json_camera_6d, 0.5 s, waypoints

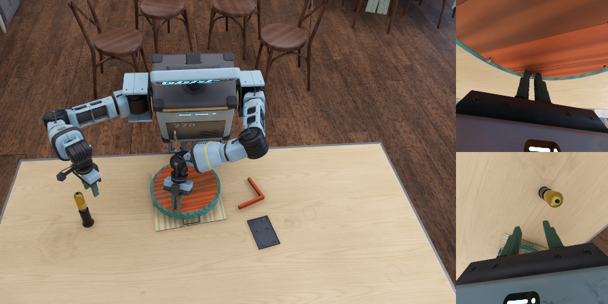R -524 144 1588, -3 69 72, -77 -47 43, 44. L -217 228 1734, -13 93 34, 96 20 -18, 11. Base. Camera 1495, 3 -70 -71
{"right": {"position": [-0.524, 0.144, 1.588], "rotation": [-0.639, 0.542, -0.546, -0.768, -0.474, 0.430], "gripper": 0.044}, "left": {"position": [-0.217, 0.228, 1.734], "rotation": [0.235, -0.309, 0.922, 0.963, 0.203, -0.177], "gripper": 0.011}, "base": [0.000, 0.000, 0.000]}

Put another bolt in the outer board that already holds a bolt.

{"right": {"position": [-0.524, 0.143, 1.588], "rotation": [-0.645, 0.541, -0.539, -0.764, -0.475, 0.437], "gripper": 0.044}, "left": {"position": [-0.207, 0.211, 1.716], "rotation": [0.048, -0.341, 0.939, 0.979, 0.201, 0.023], "gripper": 0.011}, "base": [0.000, 0.000, 0.001]}
